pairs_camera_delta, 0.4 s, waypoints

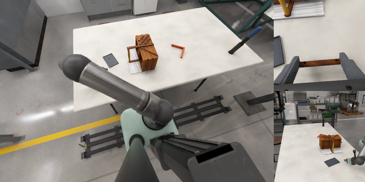R -246 -142 745, 79 6 61, 23 89 -39, 77. Base. Camera 666, 0 -40 -91

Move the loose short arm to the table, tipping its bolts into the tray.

position x=-1 y=+19 z=+16 rotation rx=+0.5 ry=+2.0 rz=+0.8 grip=-10
